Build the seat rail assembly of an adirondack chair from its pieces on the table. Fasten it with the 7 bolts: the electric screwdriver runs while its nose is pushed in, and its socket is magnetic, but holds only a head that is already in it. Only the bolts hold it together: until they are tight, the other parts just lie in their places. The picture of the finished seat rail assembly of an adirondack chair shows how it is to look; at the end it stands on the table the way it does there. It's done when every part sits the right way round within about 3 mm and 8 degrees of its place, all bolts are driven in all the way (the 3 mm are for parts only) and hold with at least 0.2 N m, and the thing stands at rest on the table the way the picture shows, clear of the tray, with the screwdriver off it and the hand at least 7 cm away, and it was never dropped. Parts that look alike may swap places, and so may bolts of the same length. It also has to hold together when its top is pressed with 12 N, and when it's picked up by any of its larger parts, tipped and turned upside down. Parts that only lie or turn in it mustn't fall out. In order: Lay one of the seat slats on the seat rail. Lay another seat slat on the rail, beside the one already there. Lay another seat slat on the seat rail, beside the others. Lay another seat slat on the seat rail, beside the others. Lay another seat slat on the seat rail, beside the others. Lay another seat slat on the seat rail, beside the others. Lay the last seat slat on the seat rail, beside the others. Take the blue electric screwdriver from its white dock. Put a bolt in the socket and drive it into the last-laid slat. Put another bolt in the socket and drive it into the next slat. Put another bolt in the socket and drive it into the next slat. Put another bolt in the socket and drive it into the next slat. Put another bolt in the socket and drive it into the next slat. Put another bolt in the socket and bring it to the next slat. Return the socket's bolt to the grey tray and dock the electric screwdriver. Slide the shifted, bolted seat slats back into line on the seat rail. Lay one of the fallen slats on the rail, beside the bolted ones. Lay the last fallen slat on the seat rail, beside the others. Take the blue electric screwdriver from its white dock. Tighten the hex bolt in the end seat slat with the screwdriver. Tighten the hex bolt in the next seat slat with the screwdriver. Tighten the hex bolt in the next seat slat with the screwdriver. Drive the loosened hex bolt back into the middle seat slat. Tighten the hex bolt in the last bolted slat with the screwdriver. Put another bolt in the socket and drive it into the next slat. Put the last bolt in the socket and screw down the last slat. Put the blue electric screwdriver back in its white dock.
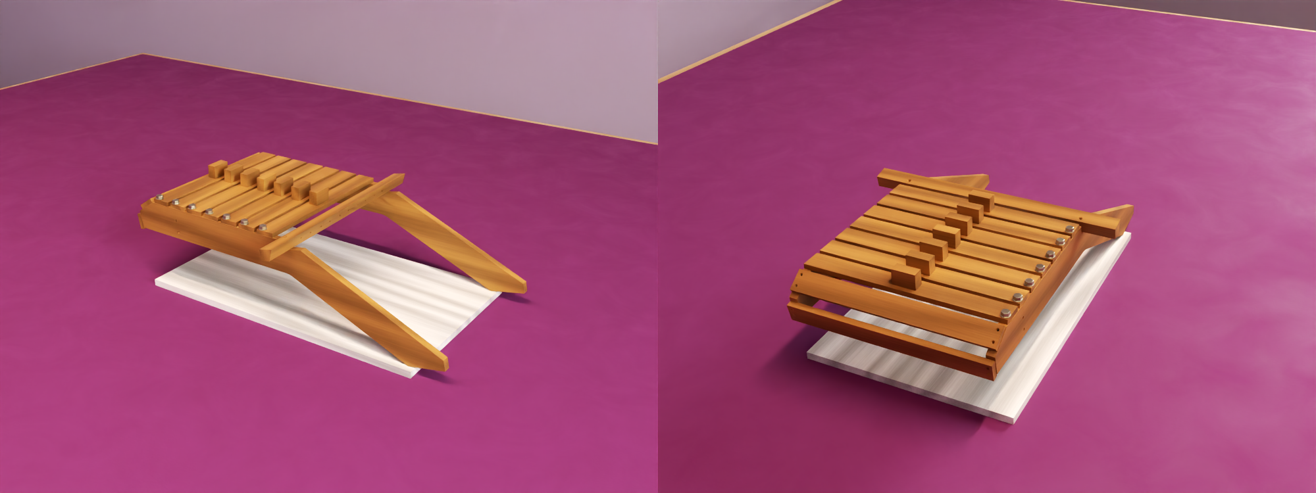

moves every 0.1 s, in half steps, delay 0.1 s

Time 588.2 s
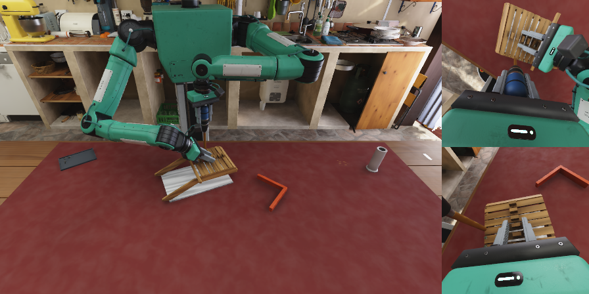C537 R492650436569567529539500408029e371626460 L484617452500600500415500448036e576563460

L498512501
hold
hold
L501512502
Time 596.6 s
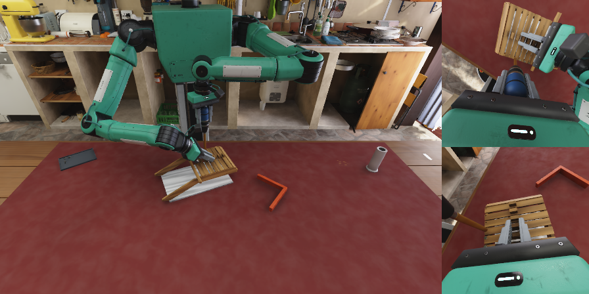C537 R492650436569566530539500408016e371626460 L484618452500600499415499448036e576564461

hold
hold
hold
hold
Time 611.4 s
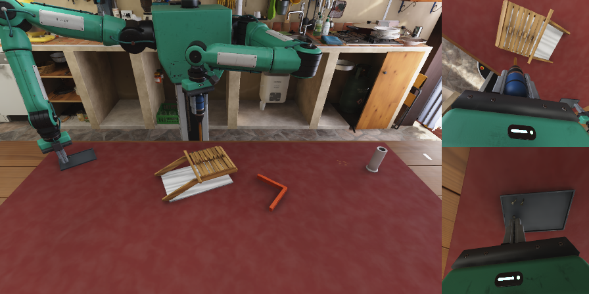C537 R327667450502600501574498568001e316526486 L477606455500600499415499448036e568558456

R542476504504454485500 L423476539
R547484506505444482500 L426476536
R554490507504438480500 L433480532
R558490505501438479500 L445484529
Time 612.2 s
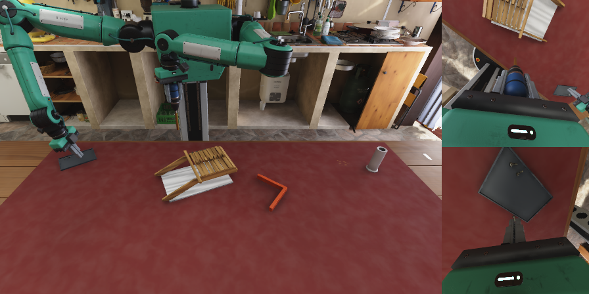C537 R348662452524596514498486599001e314531490 L453601466500600500415499448036e544554449

R554492505491440473500 L495496504
R553492503491442471500 L498496505
R555492504488442470500
R556490506485444469500
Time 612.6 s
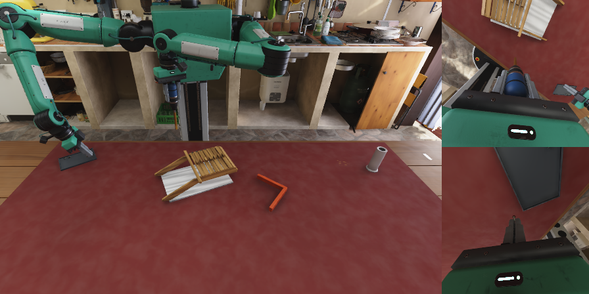C537 R359661452535591522454496589001e312537491 L452600467499600500415499448036e543554449

R557488508484444468500
R554488505484446468500
R554490507482446467500
R556490506479448466500
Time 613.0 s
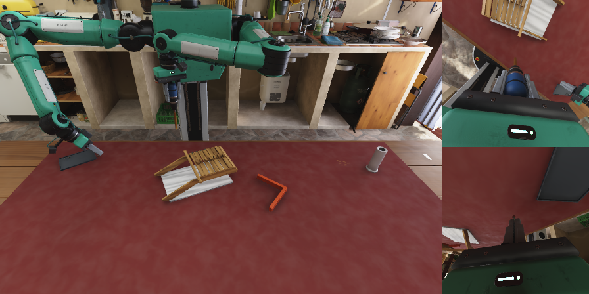C537 R371659453546584528425520563001e312543490 L452600467499600500415499448036e543554449

R559490507478448464500
R557490508477450462500
R554488507475452461500
R552486506475454461500
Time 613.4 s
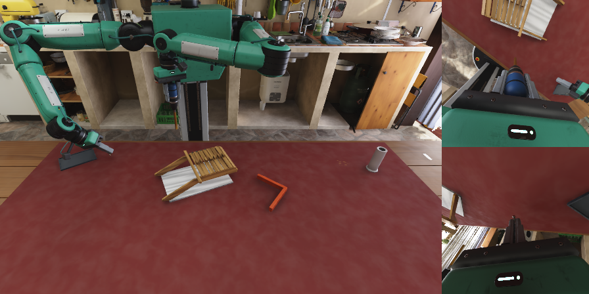C537 R383657455556576534417549526001e312551489 L452600467499600500415499448036e543554449

R552486506472454460500
R554488507472456460500
R554490505469458459500
R552490506468460458500
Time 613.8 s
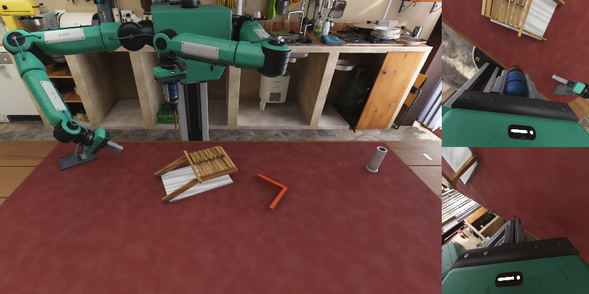C537 R394655455564566540433573488001e313559487 L452600467499600500415499448036e543554449

R552490506468462458500
R554488505466464457500
R553488503464466457500
R551490504463468456500
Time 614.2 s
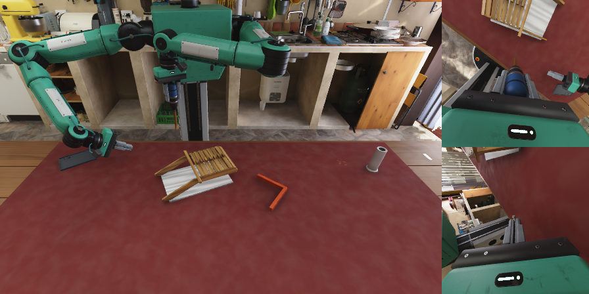C537 R405653456572554544466582454001e314568486 L452600467499600500415499448036e543554449

R549488505465470455500
R551484504462472454500
R552484506460474455500
R553486508460476453500
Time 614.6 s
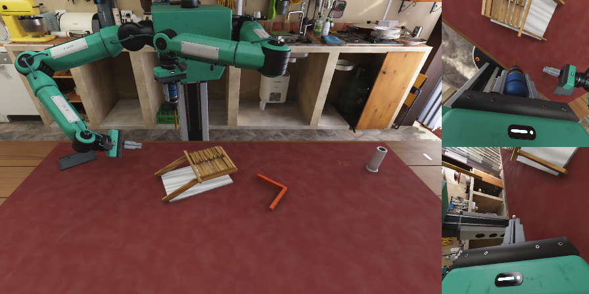C537 R415650456578542547505570429001e317577485 L452600467499600500415499448036e543554449

R552488506460476453500
R551488504460478453500e522554494
R553488503460482453500
R554488505460486455500
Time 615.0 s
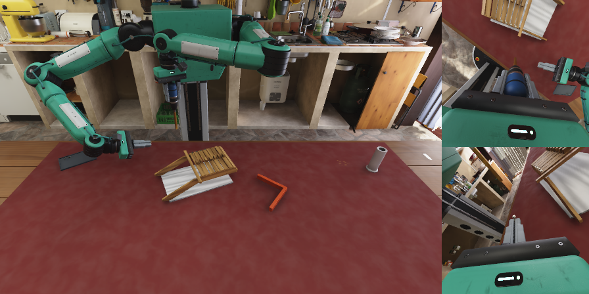C537 R426648457582528550538539416001e321589484 L452600467499600500415499448036e543554449

R554488512465488459500
R551488518471492467500
R552488524481494478500
R556490529487496486500
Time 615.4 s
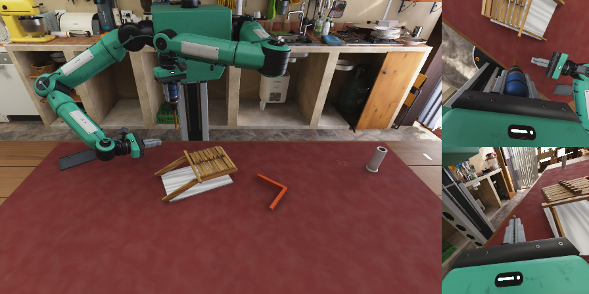C537 R437646460584517551551506414001e326599485 L452600467499600500415499448036e543554449

R553492528
R545494525
R531496518
R516498510
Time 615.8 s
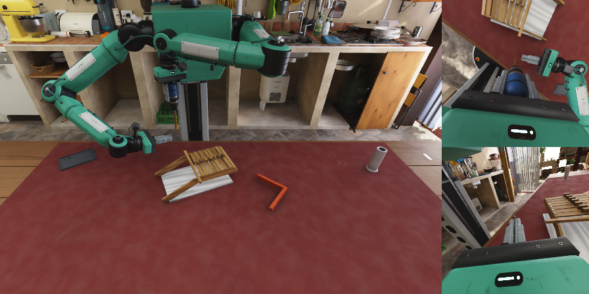C537 R447645465584516552552500415001e329604485 L452600467499600500415499448036e543554449

R506498504
R504498503
R504498505
hold
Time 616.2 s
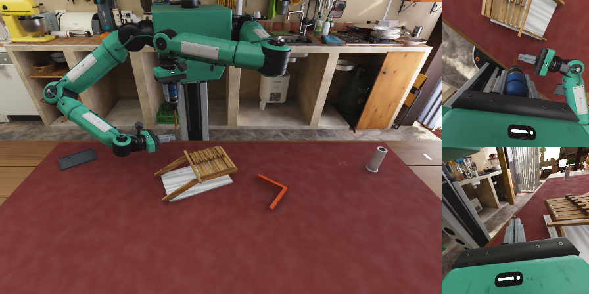C537 R449644465584516552552501415001e329604485 L452600467499600500415499448036e543554449

R502498504499500498500
hold
R501498502
hold
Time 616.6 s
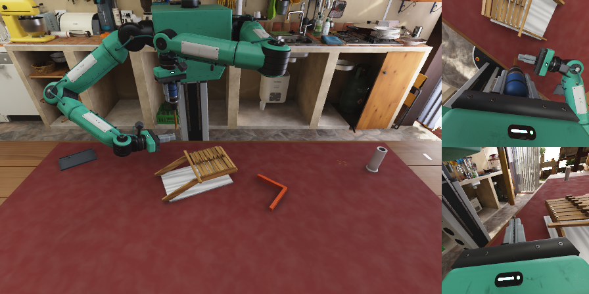C537 R449644465584515552552500415001e329604485 L452600467499600500415499448036e543554449

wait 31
L501498502
L496504500
L490510498
L484514494
L483514493
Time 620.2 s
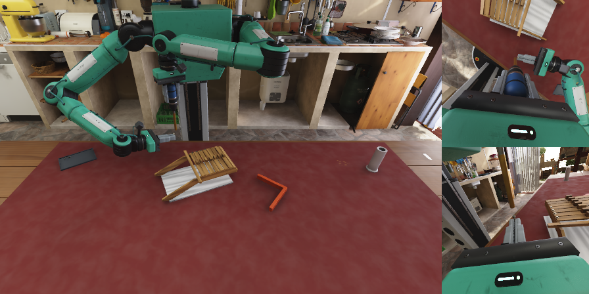C537 R449644465584515552552500415001e329604485 L451602466500600500415499448036e541555449

L490512494
L497510499
L501506502
L502506504
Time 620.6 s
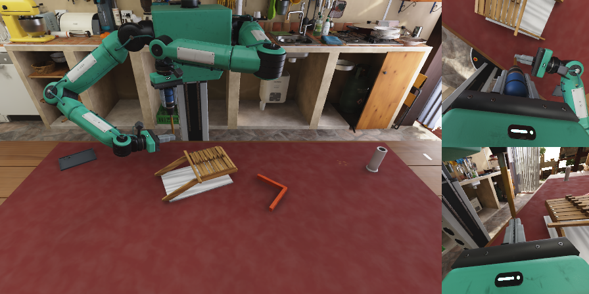C537 R449645465584516552552500415001e329604485 L449605465500600500415499448036e540556449

R501494502 L502508504
L502508504
L502508504
L502508504
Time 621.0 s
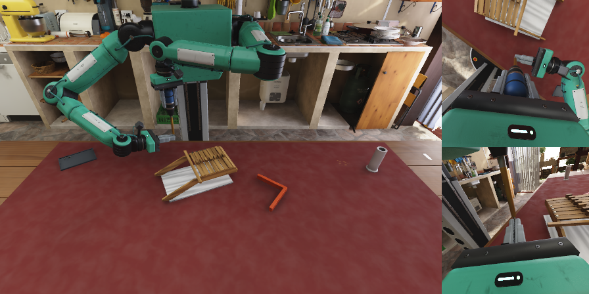C537 R449645465584516551552500415001e329604485 L449606465499600500415499448036e540557449

L501508502
L501508502
hold
L504502503
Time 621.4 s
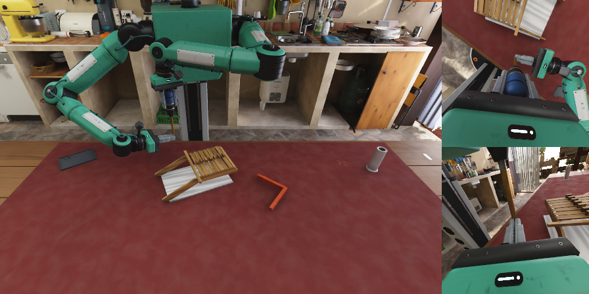C537 R449645465584516551552500415001e329604485 L449607465500600500415500448036e540557449

L502500504
L502498504
hold
hold
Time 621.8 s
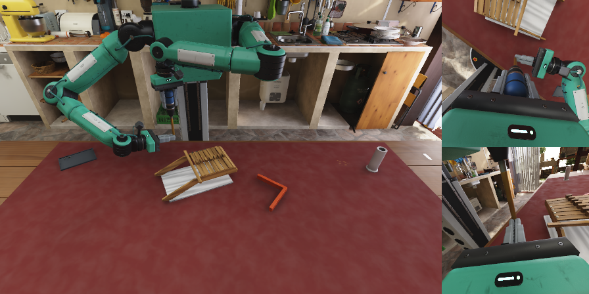C537 R449645465584516551552500415001e329604485 L449607465500600500415499448036e540557449

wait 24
L501498502
L501494502
R501496502499500503500 L501490502
R502498504498500505500 L501488502
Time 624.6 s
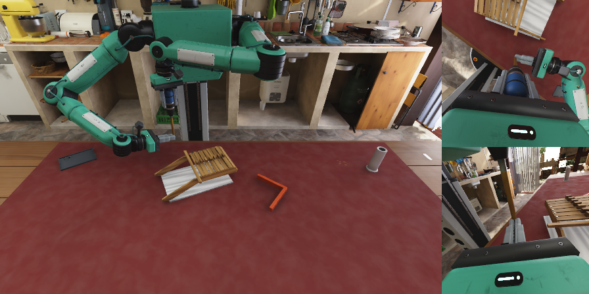C537 R449644465584516552552500415001e329604485 L449606465500600500415500448036e540557449

R501500502495500509500 L502490504
R499502503492500511500
R498504501491500513500 L502494504
R499504503493500512500 L502496504
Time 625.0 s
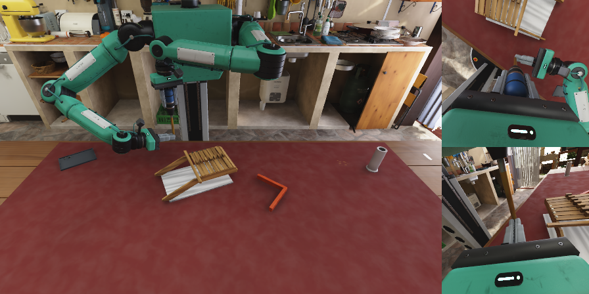C537 R449644465583524551552500415001e328601483 L449606465500600500415499448036e540556449

L502500504
R501498502 L504504503
L504506503
R501498502 L504506503
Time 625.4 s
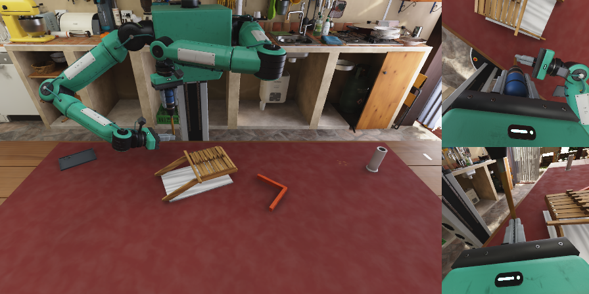C537 R449645465582527550552500415001e328600483 L449606465499600499415499448036e540557449

L504506503
L504508503
L502506504
hold
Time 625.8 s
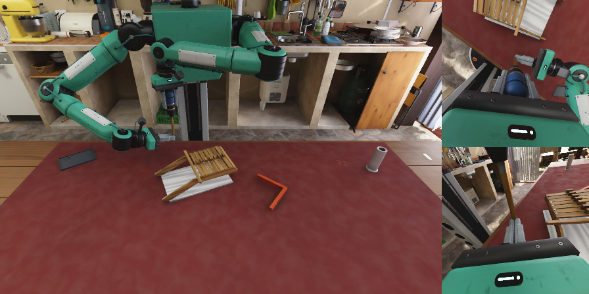C537 R449645465582528550552500415001e328601483 L449607465499600500415499448036e541558449

L501504502
hold
L502502504
hold
